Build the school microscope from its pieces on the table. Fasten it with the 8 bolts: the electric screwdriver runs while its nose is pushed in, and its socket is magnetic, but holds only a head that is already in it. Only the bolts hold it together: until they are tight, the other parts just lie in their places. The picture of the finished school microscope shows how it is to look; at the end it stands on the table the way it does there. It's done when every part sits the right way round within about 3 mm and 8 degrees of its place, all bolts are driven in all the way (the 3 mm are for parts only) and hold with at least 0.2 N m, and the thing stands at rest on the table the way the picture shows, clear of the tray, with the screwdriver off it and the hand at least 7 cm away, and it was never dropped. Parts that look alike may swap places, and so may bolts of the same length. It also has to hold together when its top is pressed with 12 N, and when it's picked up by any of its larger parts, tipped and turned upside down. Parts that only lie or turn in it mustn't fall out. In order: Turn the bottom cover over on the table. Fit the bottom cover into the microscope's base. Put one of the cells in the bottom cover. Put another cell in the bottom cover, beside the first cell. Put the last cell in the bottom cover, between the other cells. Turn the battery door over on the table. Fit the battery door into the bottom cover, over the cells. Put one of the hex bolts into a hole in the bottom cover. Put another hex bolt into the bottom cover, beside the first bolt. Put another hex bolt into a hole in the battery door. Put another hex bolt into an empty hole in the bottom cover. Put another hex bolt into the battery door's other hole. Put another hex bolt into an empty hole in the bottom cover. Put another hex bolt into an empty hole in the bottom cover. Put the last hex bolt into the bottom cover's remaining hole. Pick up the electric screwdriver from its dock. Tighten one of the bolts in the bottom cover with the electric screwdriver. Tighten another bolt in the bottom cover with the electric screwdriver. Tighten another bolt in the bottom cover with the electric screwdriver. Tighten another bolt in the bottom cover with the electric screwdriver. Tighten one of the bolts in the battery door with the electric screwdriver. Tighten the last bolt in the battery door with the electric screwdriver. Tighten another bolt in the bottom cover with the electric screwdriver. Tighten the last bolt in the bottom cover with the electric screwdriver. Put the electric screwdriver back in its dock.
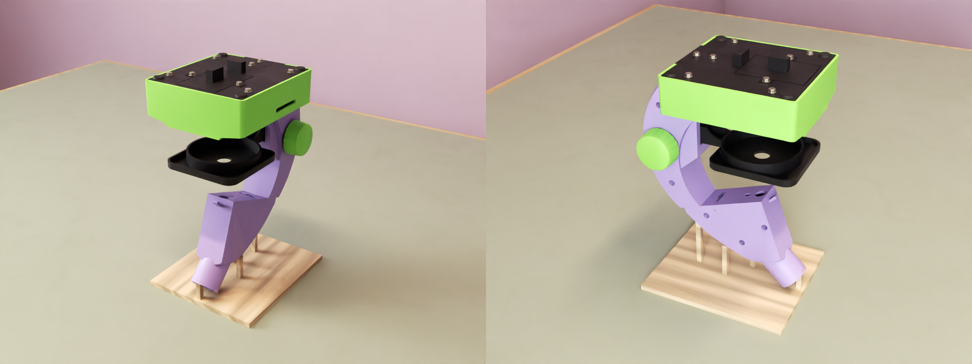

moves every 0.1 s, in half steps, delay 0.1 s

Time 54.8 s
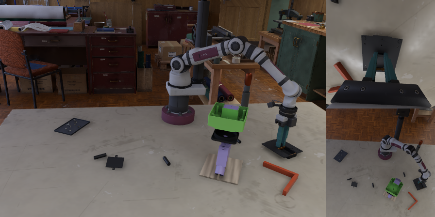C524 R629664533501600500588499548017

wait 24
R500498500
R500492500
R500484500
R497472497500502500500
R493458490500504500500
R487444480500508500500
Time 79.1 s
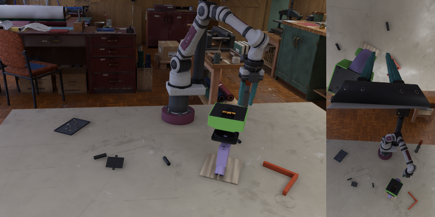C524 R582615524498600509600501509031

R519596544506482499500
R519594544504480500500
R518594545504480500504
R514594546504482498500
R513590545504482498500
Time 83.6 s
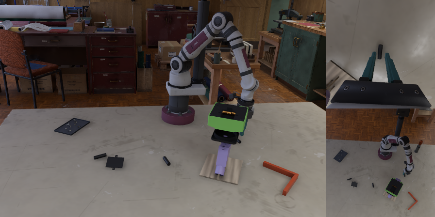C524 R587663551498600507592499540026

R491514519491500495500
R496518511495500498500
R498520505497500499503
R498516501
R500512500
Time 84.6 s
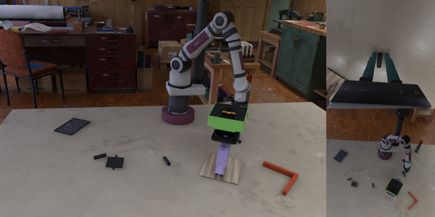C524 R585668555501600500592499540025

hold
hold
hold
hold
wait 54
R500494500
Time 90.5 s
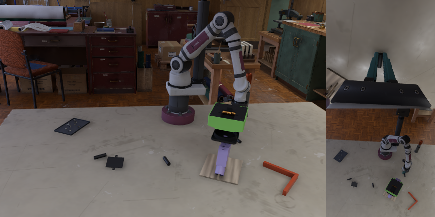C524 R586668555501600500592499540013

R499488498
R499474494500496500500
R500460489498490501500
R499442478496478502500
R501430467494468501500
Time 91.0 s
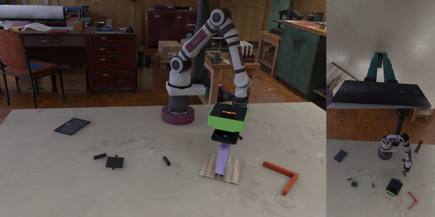C524 R585662553501600499590499544013

R499418452492456501500
R498410442490448502500
R497408438489444505500
R497408438488442507500
R496408436488442507500
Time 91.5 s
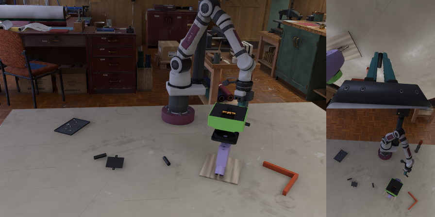C524 R585640539502600492563505577013

R493408435489442509500
R489408435488444512500
R485408437488444512500
R483414436489444514500
R480420435489444516500
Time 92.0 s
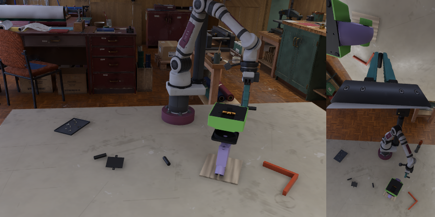C524 R582616523500599483518517597013

R477430434488444518500
R475442432488442518500
R470454432489442520500
R468464433490442522500
R466472432491442524500
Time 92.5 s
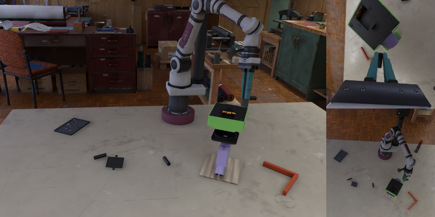C524 R576600505495596474466523591013

R464478433492442526500
R462482434492444527500
R458486433493444529500
R457494436495446528500
R458500440497450528500
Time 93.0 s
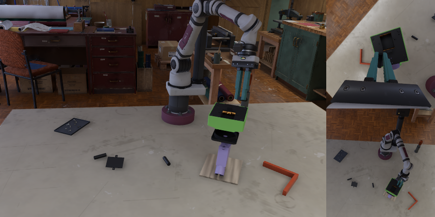C524 R566595488489593465422514561013

R463506451497458523500
R470510463497468519500
R483512477498480514500
R492510486499490507500
R496508495
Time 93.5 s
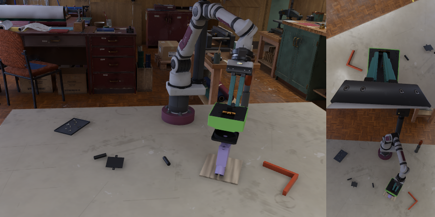C524 R560597479484590460407500536013

hold
hold
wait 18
R500502500
R501508502
R501514502502498499500
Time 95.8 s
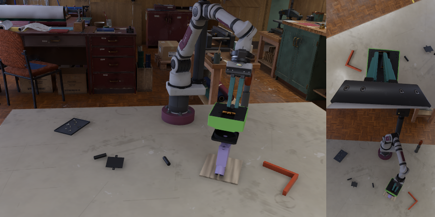C524 R559598478484590460407500536013

R500520500
R500522500503500501500
R500520500
R500516500
R500514500
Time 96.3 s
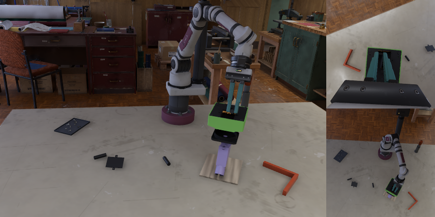C524 R559603478484591461407499535013

R500510500
R502506499
R502504499
hold
hold
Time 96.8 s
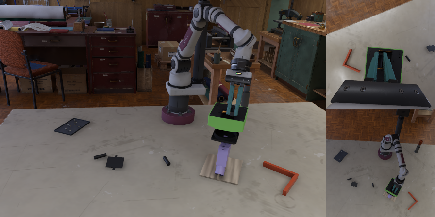C524 R559605478484591461406499535013

hold
hold
hold
R500500500500500500514
R500500500500500500509
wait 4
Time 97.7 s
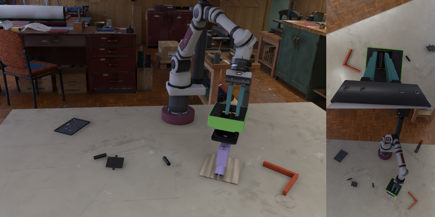C524 R559605478484591461406499535022

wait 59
R500496500
R500490500
R498482501501502497500
R496474502501504497500
R490470502501510497500
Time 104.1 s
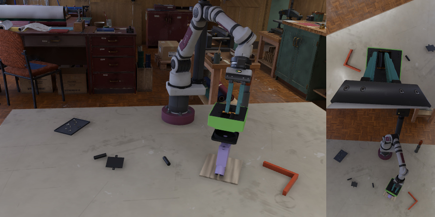C524 R559603478485591462407500536022

R482472504502520495500
R472482506502532490500
R463492505502542486505
R458500508504550485500
R456504509506554484500
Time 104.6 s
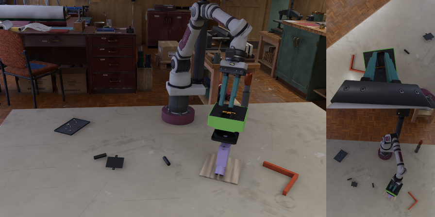C524 R552598480483593467419506558022

R455508511504556485500
R455510511505558487504
R455512513505558487500
R455514513504558489500
R456520515504558489500
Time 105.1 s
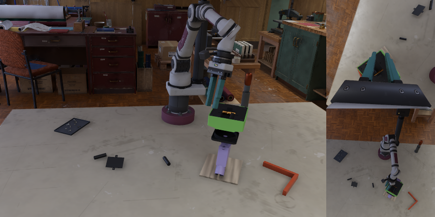C524 R540600483483597480459512590026

R456528515505558491500
R456542515505560491505
R457556517505560491503
R460568518506558493500
R460574518505558496500
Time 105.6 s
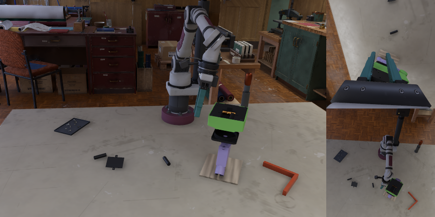C524 R529611488484598492511509599030

R460578518505558496500
R461580520505558496500
R461580521505560496500
R463578521505560498503
R463578521506558499500
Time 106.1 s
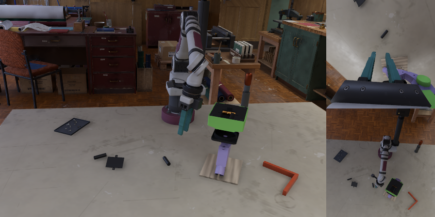C524 R519631493488599504560504580029

R465578520506558499500
R469572518504552500500
R472564517504546500500
R480548513504536500500
R485532511503526501500
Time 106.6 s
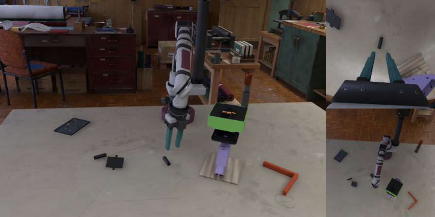C524 R511650499493599514589500545032

R492516506501512502500
R496508502500504500500
hold
R500500500500500500500
hold
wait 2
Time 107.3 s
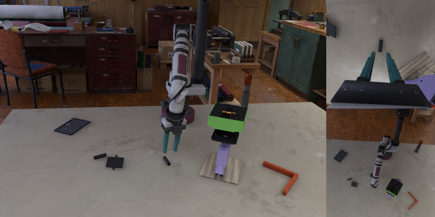C524 R509653500494599516593500537032

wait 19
R500504500500500500503
R500510500
R500522500500502500496
R498532501
R498540501500502500491
R498540501
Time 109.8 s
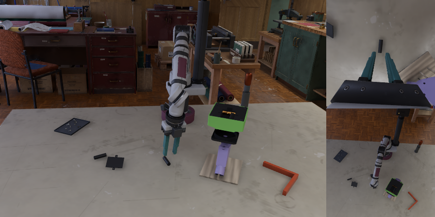C524 R509657500494599516593500536028

R498538501
R499532498500500500500
R500526500
R500518500
R500512500
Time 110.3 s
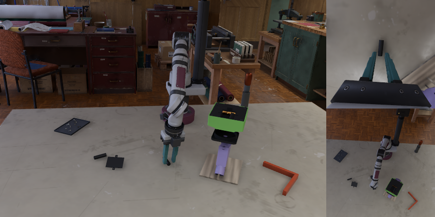C524 R509666500494598516593500536025

hold
hold
R500500500500500500482
hold
hold
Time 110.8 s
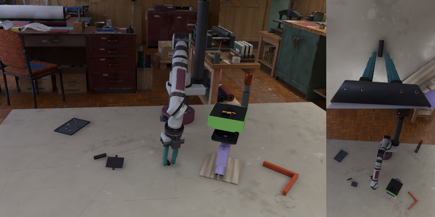C524 R509668500494598516593500536021

hold
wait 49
R500496500
R500492500
R502480499
R505468498498502501500
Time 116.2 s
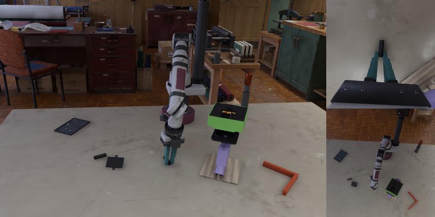C524 R509667500494598516593500536013

R510452493498506501500
R515436489496510502500
R522422486495512502500
R530416484493516503500
R536412482491518504500
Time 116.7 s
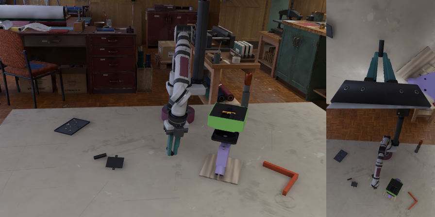C524 R512653498494599513595502530013

R535408480491518504500
R535406480490518502500
R536406482492520501500
R538406483492520501500
R541404484490520502500
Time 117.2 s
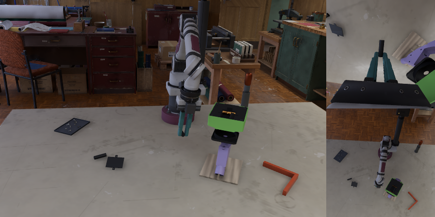C524 R521630493492600505599507514013

R543408483489520500500
R547410482488522499500
R553418481488524497500
R561426480485528496500
R567442479482530495500
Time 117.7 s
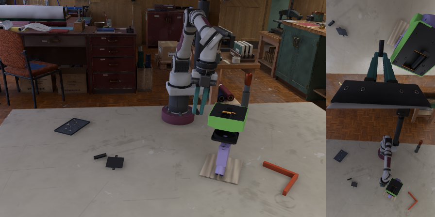C524 R533606489492600497600508494013

R574460479482532495500
R569480483484530494500
R555496487486524493500
R537504490490516493500
R522508495496508495500
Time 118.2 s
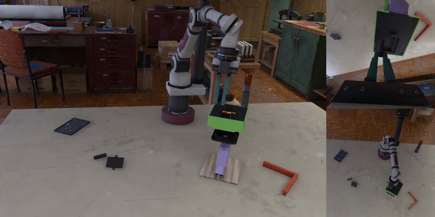C524 R550598484494599485595501468013

R510508498
hold
R500502500498500501500
hold
hold
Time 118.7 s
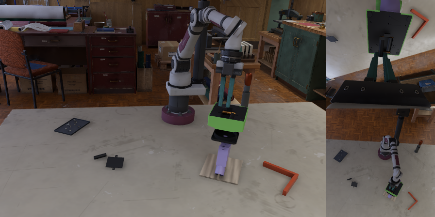C524 R553599483495598483594499465013

hold
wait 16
R500504500502500499500
R500510500504500498500
R501516497
R501520497504502498500
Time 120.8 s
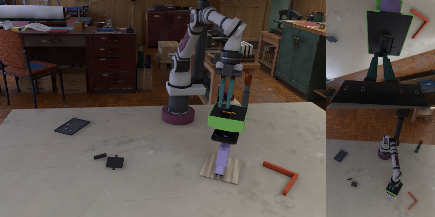C524 R553600483495599484594499465013

R500522500
R500520500500500500500
R500516500
R500512500
R500508500
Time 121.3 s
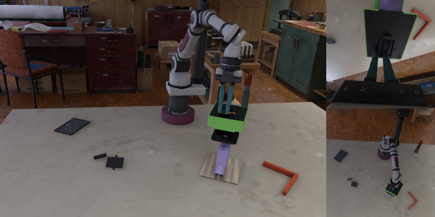C524 R553605483496599485593499464013

R500506500
hold
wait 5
R500500500500500500515
R500500500500500500509
hold
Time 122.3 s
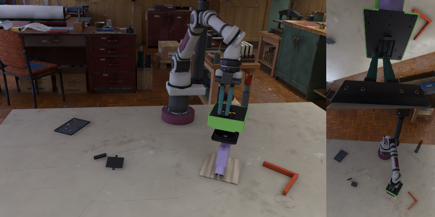C524 R553606483496599485593499464013

hold
hold
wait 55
R500494500
R500488500
R496482500
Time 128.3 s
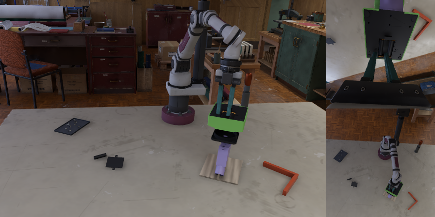C524 R553606483496599485593499464022

R491476500502502499500
R476474495502504499500
R457480491504508500500
R436496489506510499500
R419512485506514499505
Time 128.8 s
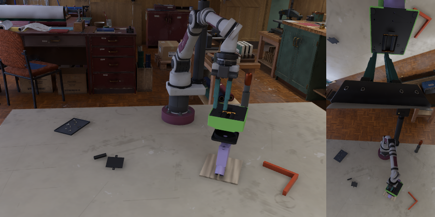C524 R548600482496599486592499462022

R408528486506516499500
R406536489506516499500
R405544494508516499500
R407550497505516498500
R406554500505516498500
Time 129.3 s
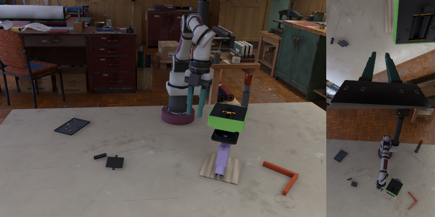C524 R526607479496600493587500450027

R407554502505516498500
R407554506505516498500
R408554510505516498500
R410552514505514498500
R411552515505514498504
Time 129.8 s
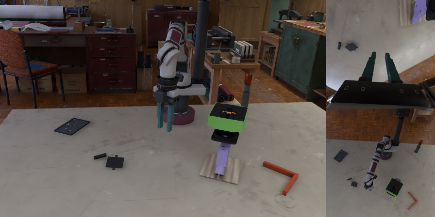C524 R502621481499600499579500438027

R410552520505516498500
R409552522505516498500
R411552526505516496500
R413554530505514496500
R414552533505514496500
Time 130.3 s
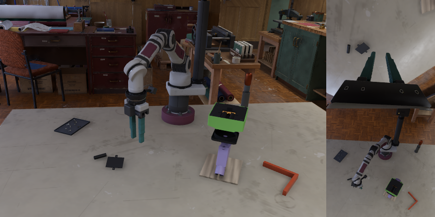C524 R479635486504600504570500428031

R417552534505516496500
R418550538503516497500
R420552542503516497500
R420552546502514495500
R422552547504514494500
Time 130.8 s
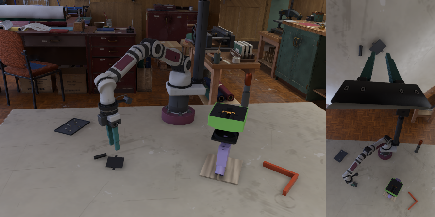C524 R458648495509599507559500419031

R428548545503514497500
R440540537503512497500
R454530529501508497500
R469520520501506497500
R483512512500504500500
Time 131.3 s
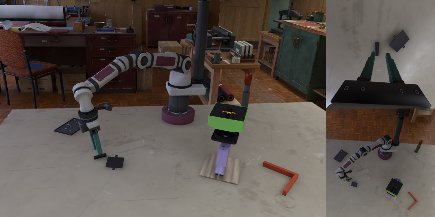C524 R441659506515599508550499413031

hold
R498500501
hold
hold
hold
